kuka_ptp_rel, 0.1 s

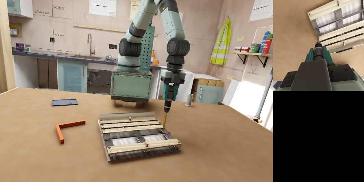R joints -26 32 2 116 -2 32 23, 379 166 948, 0 -1 -100, 12 -99 1, 31. Camera 1062 -43 1160, -96 8 -27, 5 99 11

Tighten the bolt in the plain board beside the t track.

PTP_REL {A1 0.06, A2 -0.01, A3 0.02, A4 -0.15, A5 0.00, A6 0.16, A7 -0.05}
GRIP(0.2)
